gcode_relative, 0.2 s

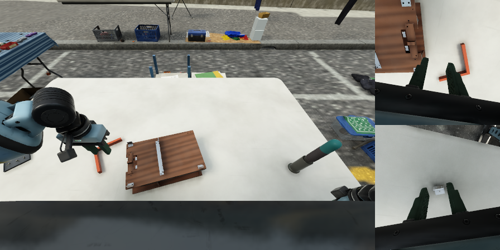R 227 -511 35, 0 0 -100, -41 91 0, 34. L 379 300 182, 0 0 -100, 0 100 0, 34. Base. Camera 159 0 605, 62 0 -78, 0 -100 0

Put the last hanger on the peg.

T1 G91 G1 X0.0 Y0.0 Z-2.0
